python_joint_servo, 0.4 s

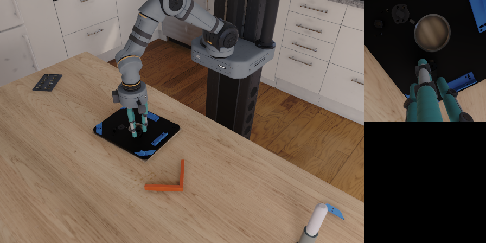R joints -40 55 44 102 -10 40 44, 551 7 830, -1 0 -100, -93 -37 1, 37. Torso joints 742. Base. Camera 1124 775 1651, -56 -52 -64, -68 74 0
arm.servo_j([-0.707, 0.956, 0.776, 1.777, -0.177, 0.689, 0.764])
arm.gripper.move(0.037)
torso.move(0.742)
base.move(0.000, 0.000, 0.000)

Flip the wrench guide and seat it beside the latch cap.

arm.servo_j([-0.524, 0.903, 0.853, 1.594, -0.215, 0.816, 0.794])
arm.gripper.move(0.028)
